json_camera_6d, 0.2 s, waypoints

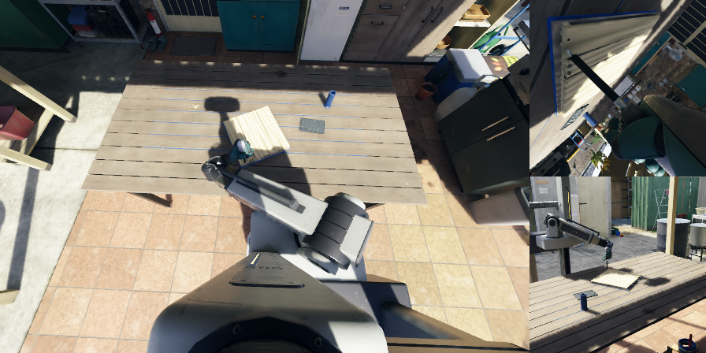R -44 -129 839, 99 -11 11, -15 -83 54, 0, tips 35 65 102, 18 32 74, 5 29 74, -8 26 68, -19 27 70. Base. Camera 884, 0 -36 -93
{"arm": {"position": [-0.044, -0.129, 0.839], "rotation": [-0.029, 0.546, 0.837, -0.152, -0.830, 0.537], "gripper": 0.000, "thumb": [0.035, 0.065, 0.102], "index": [0.018, 0.032, 0.074], "middle": [0.005, 0.029, 0.074], "ring": [-0.008, 0.026, 0.068], "little": [-0.019, 0.027, 0.070]}, "base": [0.000, 0.000, 0.000]}

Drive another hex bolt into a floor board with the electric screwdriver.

{"arm": {"position": [-0.044, -0.130, 0.840], "rotation": [-0.033, 0.550, 0.835, -0.150, -0.828, 0.540], "gripper": 0.000, "thumb": [0.034, 0.067, 0.100], "index": [0.019, 0.031, 0.073], "middle": [0.005, 0.029, 0.073], "ring": [-0.009, 0.027, 0.055], "little": [-0.017, 0.026, 0.051]}, "base": [0.000, 0.000, 0.000]}
